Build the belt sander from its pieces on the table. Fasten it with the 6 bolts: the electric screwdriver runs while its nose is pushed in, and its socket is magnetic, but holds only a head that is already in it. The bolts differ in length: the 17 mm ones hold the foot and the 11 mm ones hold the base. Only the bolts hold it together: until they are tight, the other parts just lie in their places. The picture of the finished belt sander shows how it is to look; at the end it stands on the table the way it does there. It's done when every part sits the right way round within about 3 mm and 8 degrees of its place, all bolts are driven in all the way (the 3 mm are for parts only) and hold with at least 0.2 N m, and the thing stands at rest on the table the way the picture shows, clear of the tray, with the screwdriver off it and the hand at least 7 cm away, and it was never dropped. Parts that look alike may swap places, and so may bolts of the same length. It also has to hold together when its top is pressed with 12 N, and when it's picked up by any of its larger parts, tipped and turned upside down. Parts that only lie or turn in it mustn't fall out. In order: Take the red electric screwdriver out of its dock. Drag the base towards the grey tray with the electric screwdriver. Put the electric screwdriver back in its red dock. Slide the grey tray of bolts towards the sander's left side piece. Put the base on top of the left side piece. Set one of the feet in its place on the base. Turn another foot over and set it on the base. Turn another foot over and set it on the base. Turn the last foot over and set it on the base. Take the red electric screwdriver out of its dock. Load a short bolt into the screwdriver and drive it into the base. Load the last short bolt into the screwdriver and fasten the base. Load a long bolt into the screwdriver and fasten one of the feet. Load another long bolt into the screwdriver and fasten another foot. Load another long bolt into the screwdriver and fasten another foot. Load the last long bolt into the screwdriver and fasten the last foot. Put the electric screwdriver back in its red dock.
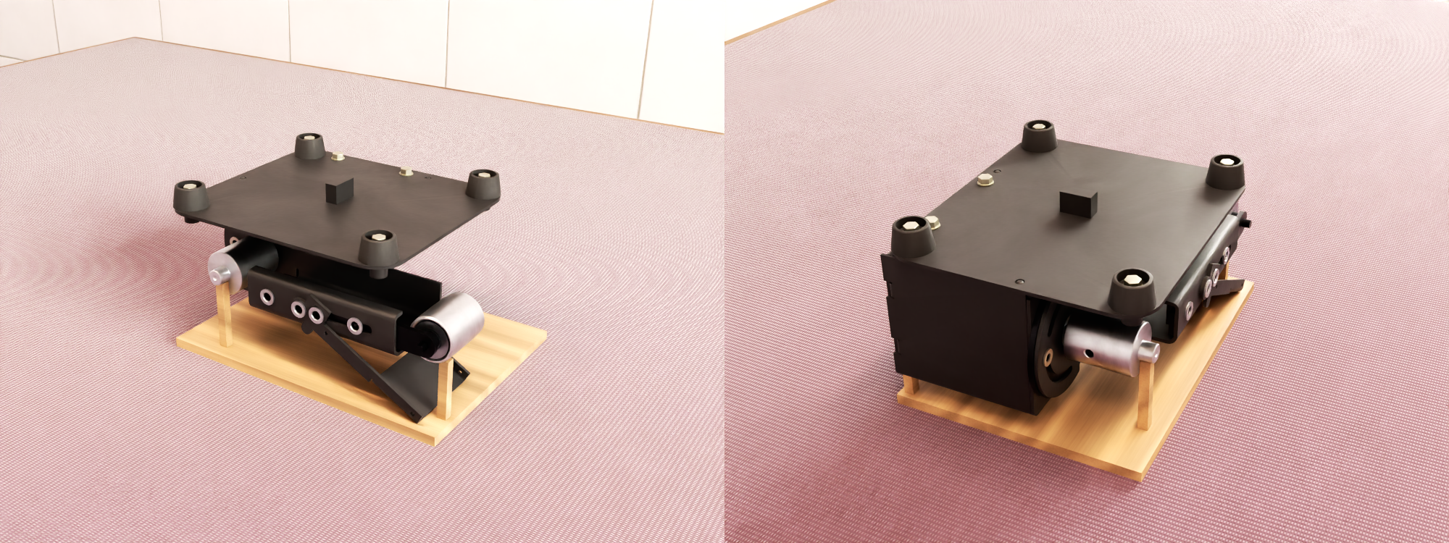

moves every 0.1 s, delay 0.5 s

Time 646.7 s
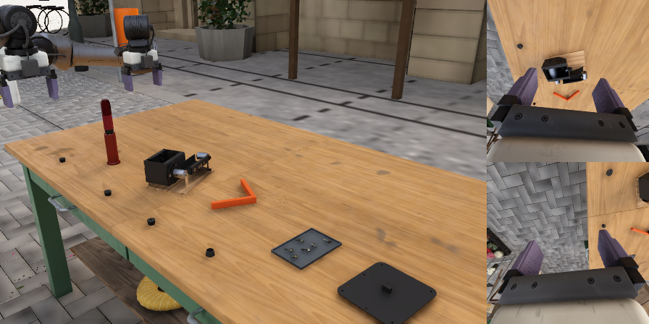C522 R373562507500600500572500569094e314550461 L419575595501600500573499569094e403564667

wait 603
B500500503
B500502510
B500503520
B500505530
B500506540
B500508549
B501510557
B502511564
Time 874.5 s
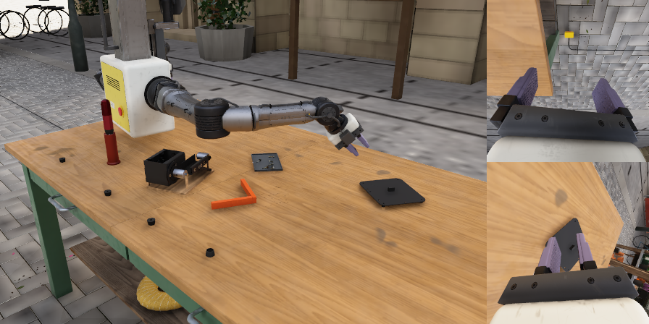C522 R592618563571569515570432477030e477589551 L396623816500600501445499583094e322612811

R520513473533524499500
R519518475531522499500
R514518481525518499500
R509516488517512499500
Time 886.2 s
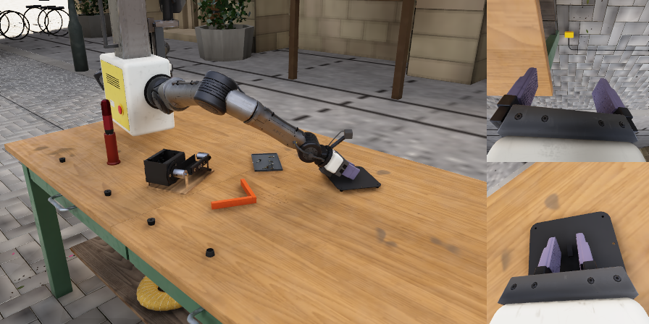C522 R587640568583553515518500402030e479571555 L396623816500600501445499583094e322612811

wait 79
R500498500
R500495500
R500491499
R500487499
R501486500
R501488500
R501493500
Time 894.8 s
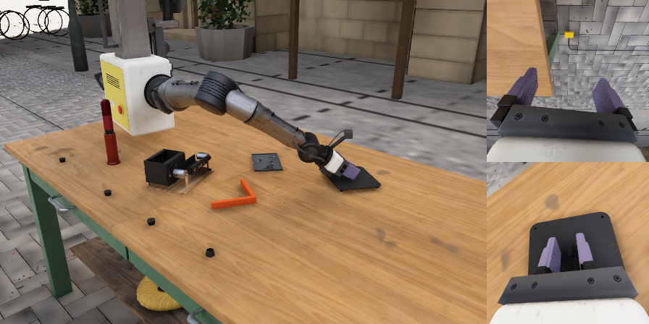C522 R587639568583553515518500402030e479570555 L396623816500600501445499583094e322612811

hold
hold
R500500500
hold
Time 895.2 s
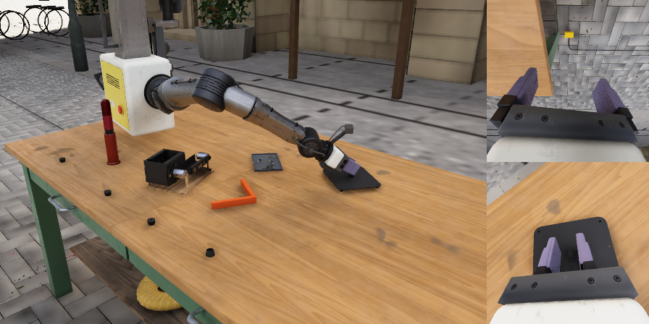C522 R587634567583553515518500402030e478567555 L396623816500600501445499583094e322612811

hold
R500499500 L500499500
R500494500 L500495500
R500487500e499488499 L500487500e499486500
R500480500e500479499 L500480500
R500474500e501473499 L500474500e499472499
R500471500e501470499 L500471500e500470499
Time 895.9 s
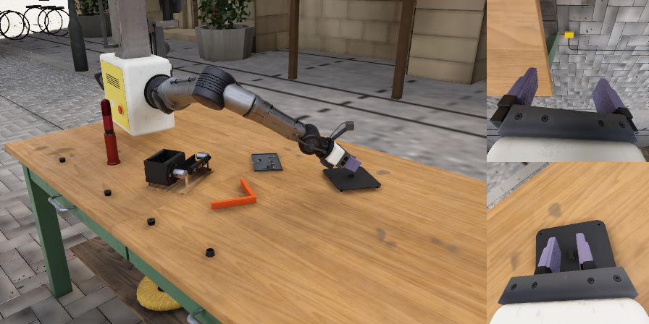C522 R587633567583553515518500402030e478567555 L396623816500600501445499583094e322612811

R500467500e501466499 L500467500e500467499
R500466500e501464498 L500465500e501466498
R500467500e502464498 L500466500e501466498
R500469500e502466497 L500469500e501469497
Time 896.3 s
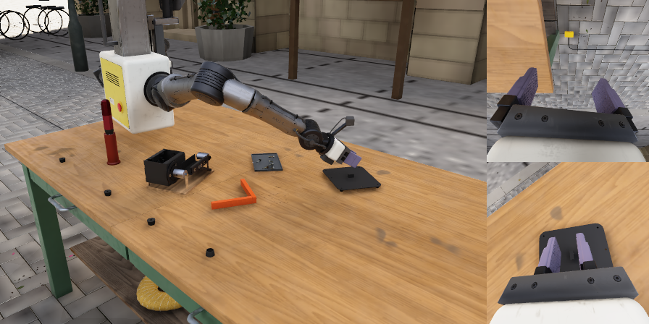C522 R587627567583553515518500402030e478560555 L396617816500600501445499583094e322604811

R500473500e503469496 L500474500e501473496
R500479500e503475495 L500480500e501480496
R500487500e503482495 L500487500e501486496
R500494500e503491495 L500494500
